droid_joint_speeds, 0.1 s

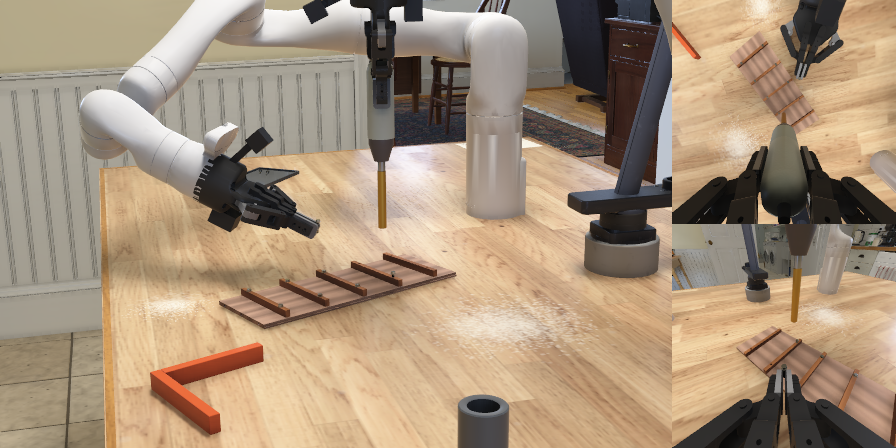R joints -8 81 -50 59 3 97 126, 435 -92 78, -81 40 -43, 44 90 1, 2. L joints 44 22 -11 87 4 72 -43, 336 -26 269, 0 0 -100, -23 -97 0, 36. Camera 678 1230 450, -21 -94 -27, -97 22 -3

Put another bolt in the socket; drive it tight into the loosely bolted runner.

[0.29, 0.19, -0.04, -0.14, -0.05, 0.16, -0.01, 1.00, 0.09, 0.02, 0.12, -0.07, -0.06, 0.06, -0.53, 0.70]
